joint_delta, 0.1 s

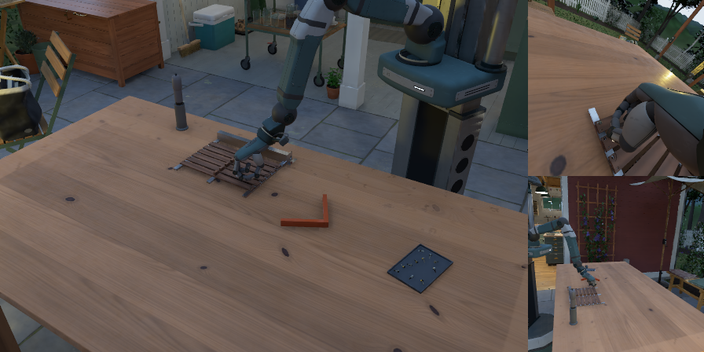R joints 11 63 102 -25 22, 636 -84 27, 13 20 -97, 88 -48 2, 0, tips 17 40 106, 19 50 108, 6 44 69. Torso joints 711. Base. Camera 1239 1015 880, -43 -71 -55, -85 52 -1

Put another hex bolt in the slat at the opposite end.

R500495503502500501t500502500i500500499m500500501 B500500500
